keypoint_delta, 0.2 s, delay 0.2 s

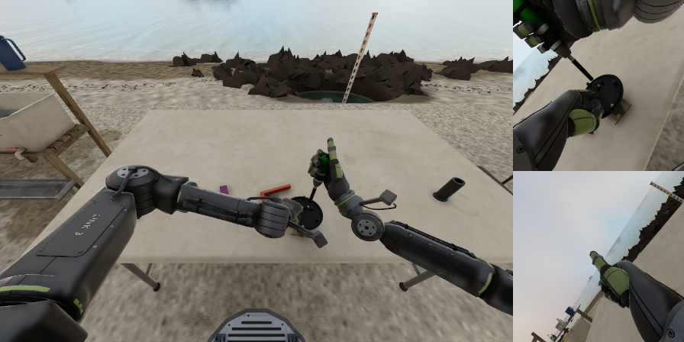R 133 333 376, -92 -23 33, 36 -14 92, 0, tips 69 94 80, 22 47 83, 5 37 72, -11 36 72, -28 43 74. L 102 531 285, 3 100 2, -50 3 -87, 0, tips 33 -78 95, 29 -110 121, 5 -40 64, -9 -38 59, -22 -37 55. Base. Head 0 45. Camera 592, 0 71 71, 100 0 0

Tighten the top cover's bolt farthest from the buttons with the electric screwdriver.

R499496497499502499499502499t495502500i500499498m500501497r500501497l500500499 L501504502495499494495500494t500500499i500508502m500500500r500500501l500500500 B500500500
